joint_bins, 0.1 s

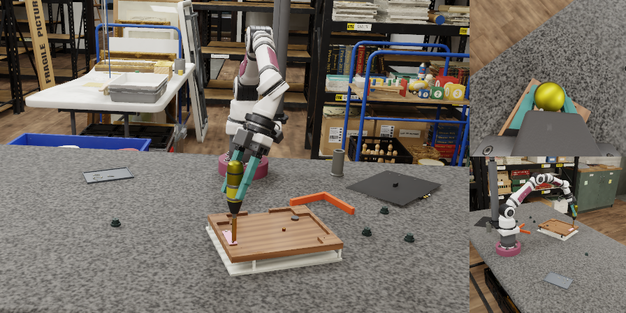R joints -7 48 64 -42 64 48, 585 -9 176, 32 -31 -90, -71 -71 -1, 37. Camera 1596 27 608, -94 -3 -33, -5 100 4

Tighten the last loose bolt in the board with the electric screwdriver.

130 124 134 135 118 116 2
